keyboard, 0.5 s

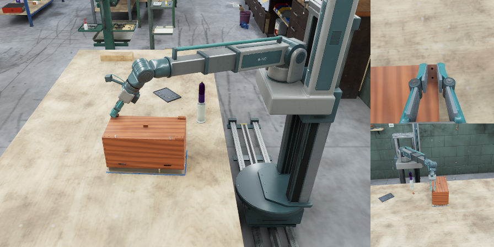R -290 704 1168, -57 82 3, 6 0 100, 16. Base. Camera 899, 0 55 84, 100 0 0

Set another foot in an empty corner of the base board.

> z15
